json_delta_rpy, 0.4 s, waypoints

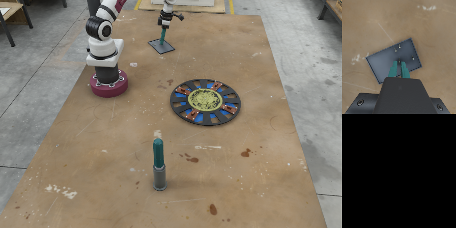R 196 402 783, -18 -3 -98, -14 99 0, 10. Camera 385 -996 1563, -7 72 -69, 100 10 0

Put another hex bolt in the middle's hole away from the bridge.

{"arm": {"position": {"x": 0.3, "y": 0.2, "z": -7.1}, "rotation": {"roll": 0.1, "pitch": -0.1, "yaw": -0.1}}}
